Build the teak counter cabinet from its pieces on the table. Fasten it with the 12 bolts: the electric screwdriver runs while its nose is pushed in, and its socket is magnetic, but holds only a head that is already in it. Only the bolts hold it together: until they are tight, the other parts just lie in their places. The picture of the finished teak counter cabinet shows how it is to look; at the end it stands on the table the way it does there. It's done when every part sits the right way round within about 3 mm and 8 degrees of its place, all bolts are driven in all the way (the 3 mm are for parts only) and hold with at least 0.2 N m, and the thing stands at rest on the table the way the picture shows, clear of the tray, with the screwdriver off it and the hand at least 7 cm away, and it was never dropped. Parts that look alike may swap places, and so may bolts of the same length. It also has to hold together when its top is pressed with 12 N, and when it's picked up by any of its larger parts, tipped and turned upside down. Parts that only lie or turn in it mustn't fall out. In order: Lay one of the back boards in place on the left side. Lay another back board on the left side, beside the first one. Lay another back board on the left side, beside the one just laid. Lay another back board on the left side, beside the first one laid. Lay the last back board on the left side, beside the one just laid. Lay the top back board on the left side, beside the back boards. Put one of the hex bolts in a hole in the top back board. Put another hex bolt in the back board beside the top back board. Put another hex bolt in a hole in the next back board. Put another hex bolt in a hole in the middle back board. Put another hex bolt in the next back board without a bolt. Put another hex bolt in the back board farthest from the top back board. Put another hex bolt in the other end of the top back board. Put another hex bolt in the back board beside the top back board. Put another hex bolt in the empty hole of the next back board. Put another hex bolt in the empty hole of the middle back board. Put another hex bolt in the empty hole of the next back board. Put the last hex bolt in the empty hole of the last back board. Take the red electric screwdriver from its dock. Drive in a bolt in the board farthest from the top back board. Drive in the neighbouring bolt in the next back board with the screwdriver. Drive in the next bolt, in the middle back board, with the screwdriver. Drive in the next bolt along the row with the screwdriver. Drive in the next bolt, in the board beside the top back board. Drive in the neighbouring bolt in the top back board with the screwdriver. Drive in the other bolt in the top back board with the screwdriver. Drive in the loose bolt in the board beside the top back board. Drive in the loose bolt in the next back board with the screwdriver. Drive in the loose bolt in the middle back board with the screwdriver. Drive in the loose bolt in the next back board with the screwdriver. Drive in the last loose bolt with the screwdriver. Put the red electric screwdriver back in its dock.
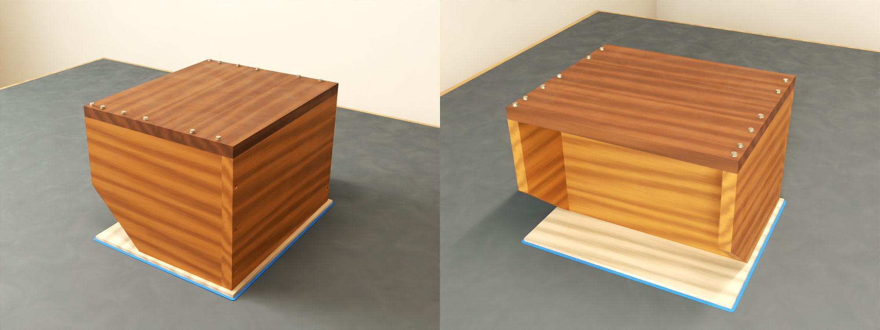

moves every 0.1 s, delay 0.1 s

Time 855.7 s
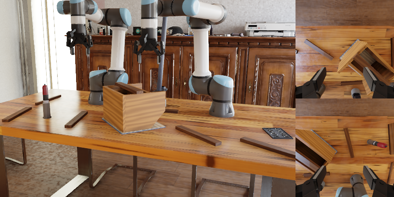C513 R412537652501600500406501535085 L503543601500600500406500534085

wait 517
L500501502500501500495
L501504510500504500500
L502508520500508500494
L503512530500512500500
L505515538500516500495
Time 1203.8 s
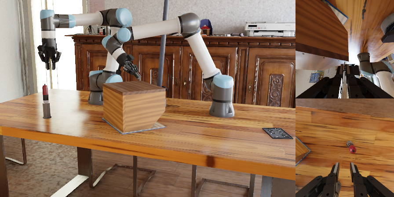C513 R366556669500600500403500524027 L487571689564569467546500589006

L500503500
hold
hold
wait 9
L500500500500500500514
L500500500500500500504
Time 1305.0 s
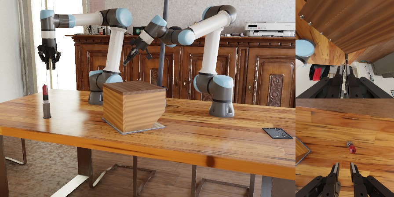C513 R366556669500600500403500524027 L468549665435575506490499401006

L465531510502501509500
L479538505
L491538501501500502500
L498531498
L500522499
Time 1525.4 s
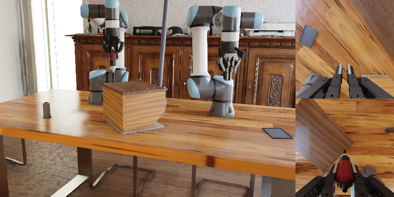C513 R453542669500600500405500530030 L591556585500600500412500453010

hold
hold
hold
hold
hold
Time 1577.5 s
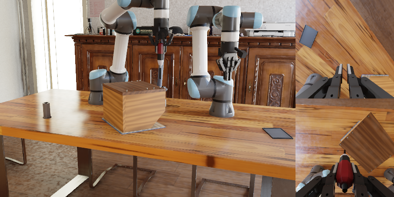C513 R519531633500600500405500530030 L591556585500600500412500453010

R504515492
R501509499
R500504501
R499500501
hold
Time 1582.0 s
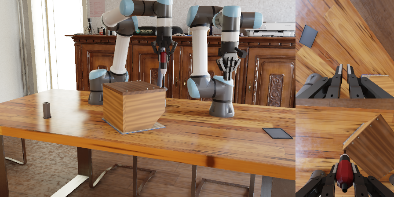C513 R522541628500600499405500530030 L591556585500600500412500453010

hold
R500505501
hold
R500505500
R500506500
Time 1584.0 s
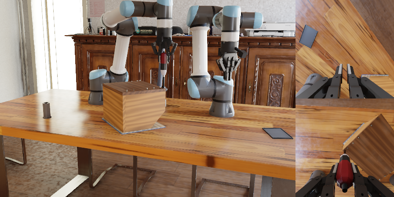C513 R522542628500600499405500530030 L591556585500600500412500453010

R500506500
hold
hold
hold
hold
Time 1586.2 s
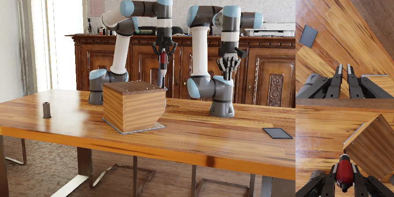C513 R522541628500600499405500530030 L591556585500600500412500453010

R495487499
R492490496
R490496493
R491499494
R495501497
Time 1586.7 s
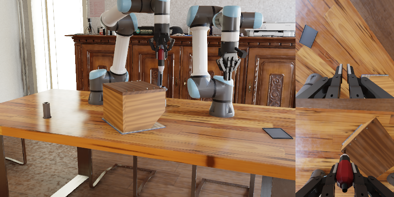C513 R518537626500600500405500530030 L591556585500600500412500453010

R499501500
R500501500
hold
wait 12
R500501500
R500503500
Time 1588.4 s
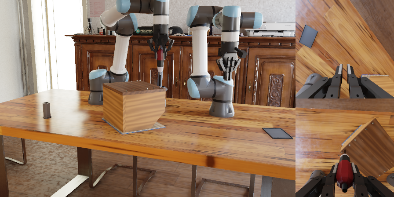C513 R517538626500600499405500530030 L591556585500600500412500453010

R500506499
R500506499
R500507500
R500506500
hold
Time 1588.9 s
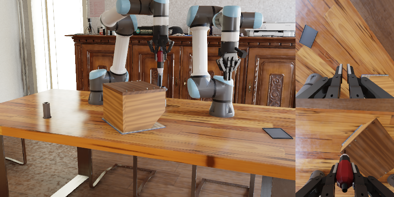C513 R517540626500600499405500530030 L591556585500600500412500453010

R500504500
R500505500
hold
R500505500
hold
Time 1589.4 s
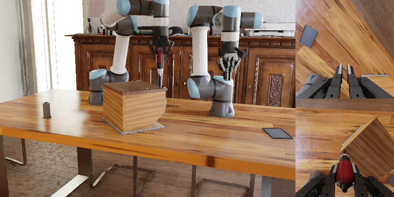C513 R517540626500600499405500530030 L591556585500600500412500453010

R500505500
hold
R500505500
hold
R500505500
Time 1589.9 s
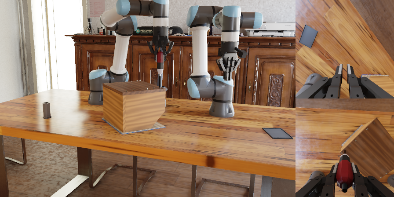C513 R517540626500600499405500530030 L591556585500600500412500453010

hold
R501505500
hold
R500505500
hold
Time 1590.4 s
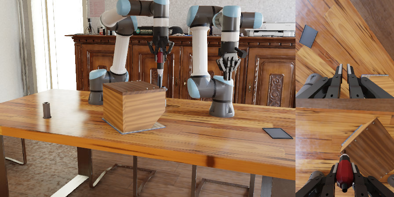C513 R517541626500600499405500530030 L591556585500600500412500453010

hold
hold
hold
hold
R500505500
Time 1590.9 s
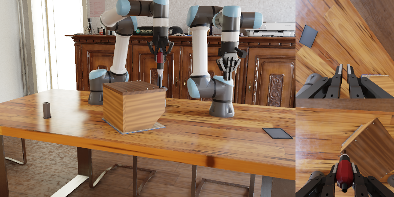C513 R517541626500600499405500530030 L591556585500600500412500453010

hold
R500505500
hold
hold
R500505500
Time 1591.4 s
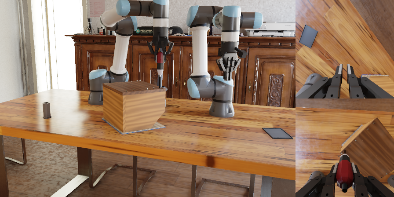C513 R517541626500600499405500530030 L591556585500600500412500453010

hold
hold
hold
hold
R501505500
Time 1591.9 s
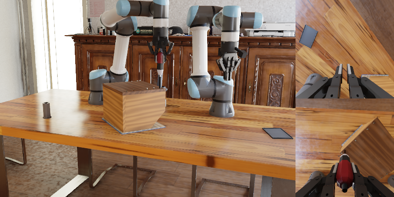C513 R517541626500600499405500530030 L591556585500600500412500453010

hold
hold
R500505500
hold
hold
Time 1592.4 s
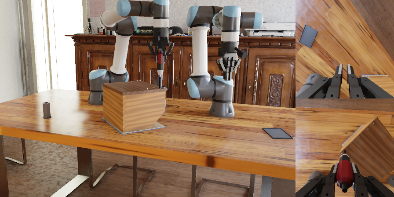C513 R517542626500600499405500530030 L591556585500600500412500453010

hold
R500505500
hold
R500505500
hold
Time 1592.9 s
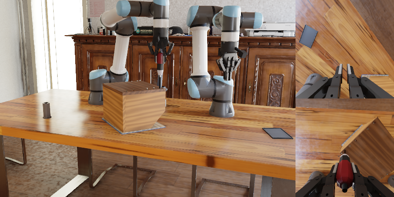C513 R517542626500600499405500530030 L591556585500600500412500453010

R500505500
hold
R500505500
hold
R500506500
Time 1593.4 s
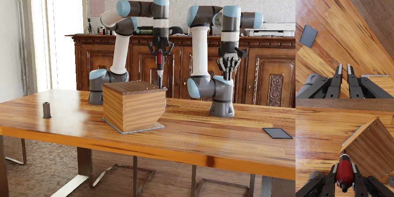C513 R517542626500600499405500530030 L591556585500600500412500453010

hold
hold
R500505500
hold
hold
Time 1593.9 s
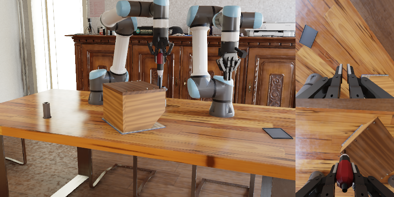C513 R517542626500600499405500530030 L591556585500600500412500453010

hold
hold
hold
hold
hold
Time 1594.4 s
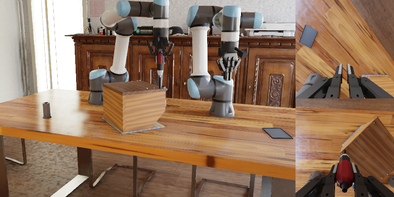C513 R517542626500600499405500530030 L591556585500600500412500453010

hold
hold
R500500500
R500494500
R499490499
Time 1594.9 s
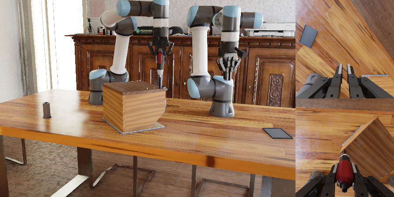C513 R517541626500600499405500530030 L591556585500600500412500453010

R497486498
R490487495
R483494492
R482499491
R487501493
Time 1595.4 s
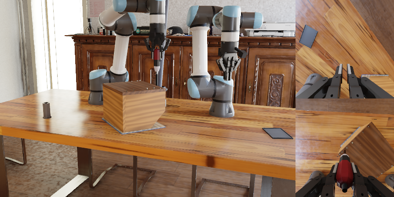C513 R512537623500600500405500530030 L591556585500600500412500453010

R492502496
R498502499
hold
R499500500
hold
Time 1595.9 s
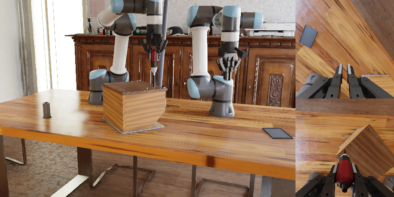C513 R509538622500600499405500530030 L591556585500600500412500453010

hold
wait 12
R500502500
R501504500
R501504500
R500505500
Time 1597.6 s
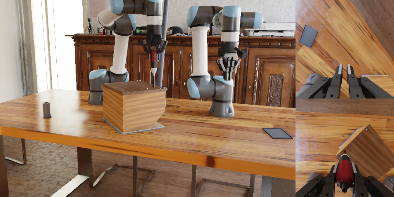C513 R509539622500600499405500530030 L591556585500600500412500453010

R500506500
R500506500
hold
hold
hold
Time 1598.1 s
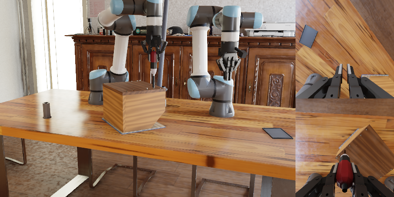C513 R509540622500600499405500530030 L591556585500600500412500453010

hold
R500505500
hold
R500505500
hold
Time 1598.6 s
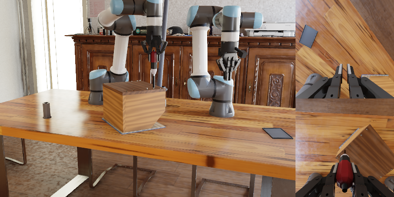C513 R509540621500600499405500530030 L591556585500600500412500453010

hold
R500505500
hold
hold
hold
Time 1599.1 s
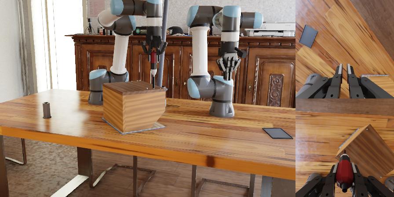C513 R509540621500600499405500530030 L591556585500600500412500453010

hold
hold
hold
hold
hold
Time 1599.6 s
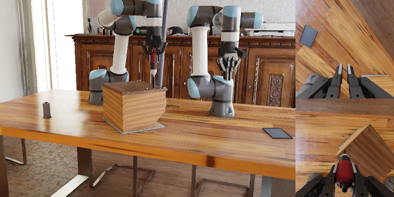C513 R509540621500600499405500530030 L591556585500600500412500453010

hold
hold
R501505500
hold
R500505500
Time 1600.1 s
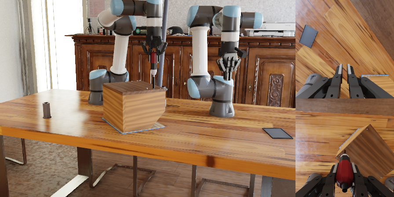C513 R509541621500600499405500530030 L591556585500600500412500453010

R500505501
hold
R500505500
R500505500
hold
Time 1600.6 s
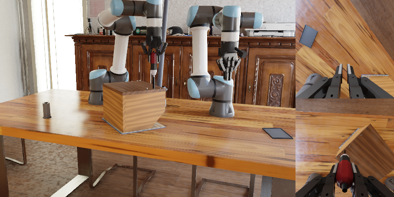C513 R509541621500600499405500530030 L591556585500600500412500453010

R501505500
R500506500
hold
hold
hold
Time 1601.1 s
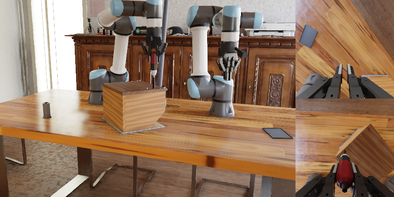C513 R509541621500600499405500530030 L591556585500600500412500453010

hold
R501505500
hold
R500506500
hold
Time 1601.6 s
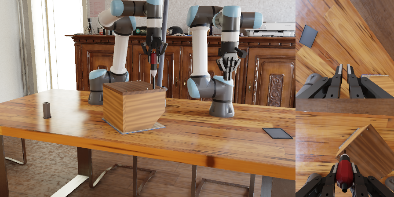C513 R509542621500600499405500530030 L591556585500600500412500453010

R500505500
hold
hold
hold
R500505500
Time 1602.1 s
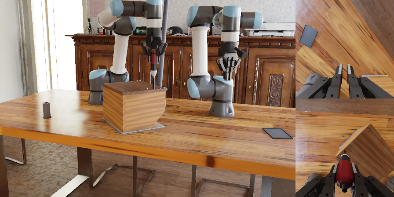C513 R509542621500600499405500530030 L591556585500600500412500453010

hold
R500505500
hold
hold
hold
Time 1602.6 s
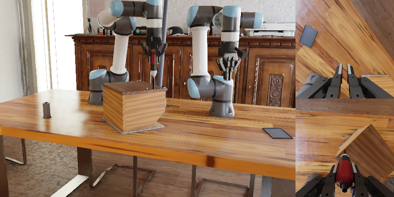C513 R509542621500600499405500530030 L591556585500600500412500453010

hold
R501506500
hold
R500505500
hold
hold
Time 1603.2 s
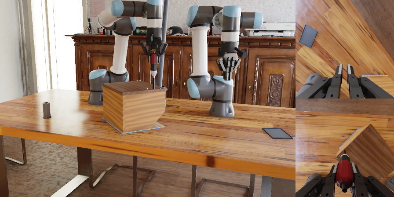C513 R509542621500600499405500530030 L591556585500600500412500453010

hold
hold
hold
hold
hold
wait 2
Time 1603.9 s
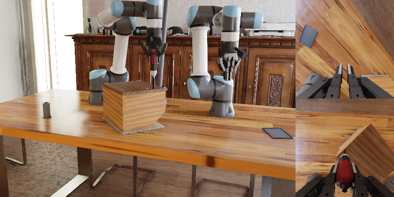C513 R509542621500600499405500530030 L591556585500600500412500453010

hold
hold
hold
hold
hold
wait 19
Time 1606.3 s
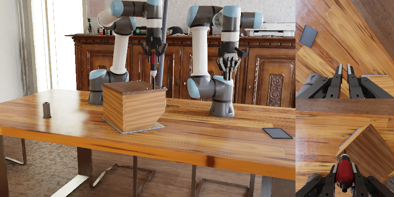C513 R509542621500600499405500530030 L591556585500600500412500453010

hold
hold
hold
hold
hold
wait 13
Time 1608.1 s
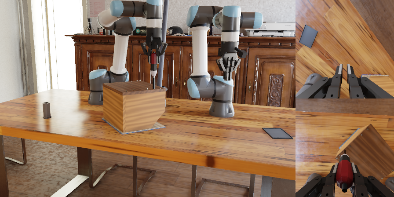C513 R509542621500600499405500530030 L591556585500600500412500453010

hold
R500501500
R501494501
R499489501
R497486500
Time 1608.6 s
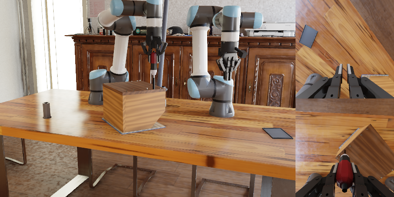C513 R509541621500600499405500530030 L591556585500600500412500453010

R491486496
R484493492
R481498490
R485501491
R491502494
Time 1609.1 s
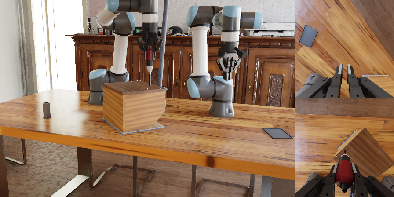C513 R502537619500600500405501530030 L591556585500600500412500453010

R497503498
R500502500
hold
hold
hold
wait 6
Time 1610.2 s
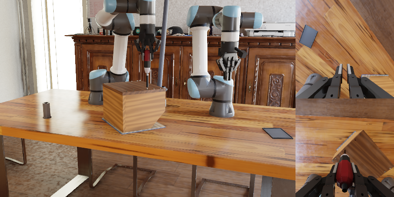C513 R501538617500600499405500530030 L591556585500600500412500453010

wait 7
R500502499
R500503499
R500504499
R500505500
R500506500
R500505500
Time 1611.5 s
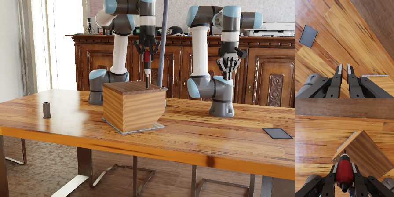C513 R501539617500600499405500530030 L591556585500600500412500453010

hold
R501504500
R501505500
hold
R500504500
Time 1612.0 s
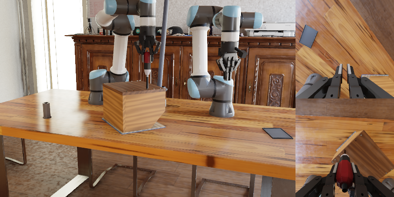C513 R501540617500600499405500530030 L591556585500600500412500453010

R500505500
hold
hold
hold
R500505500
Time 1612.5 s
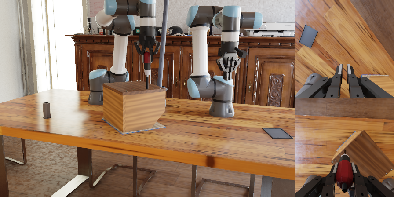C513 R501540617500600499405500530030 L591556585500600500412500453010

hold
R500505500
hold
hold
hold
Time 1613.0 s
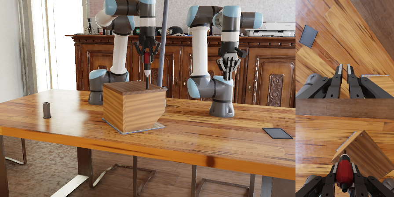C513 R501541617500600499405500530030 L591556585500600500412500453010

hold
hold
hold
hold
hold
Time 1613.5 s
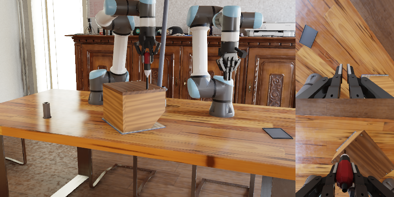C513 R501541617500600499405500530030 L591556585500600500412500453010

R500505500
hold
hold
R501505500
hold
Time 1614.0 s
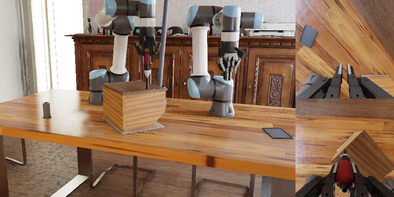C513 R501541617500600499405500530030 L591556585500600500412500453010

hold
hold
R500505500
hold
R500505500
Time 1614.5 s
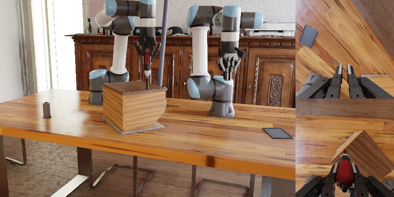C513 R501541617500600499405500530030 L591556585500600500412500453010

hold
hold
hold
R500505500
hold
